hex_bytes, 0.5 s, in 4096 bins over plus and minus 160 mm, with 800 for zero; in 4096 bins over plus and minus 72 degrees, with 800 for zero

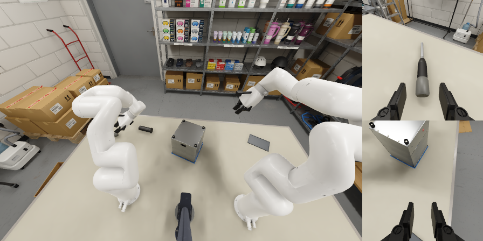R 364 511 580, -50 86 -3, -6 0 100, 30. L -497 723 601, -75 53 -39, -47 0 88, 56. Camera 1568, 0 73 68, 100 0 0

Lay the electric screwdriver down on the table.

7FF8007FF800800800A9BAB580363B8008008005F7
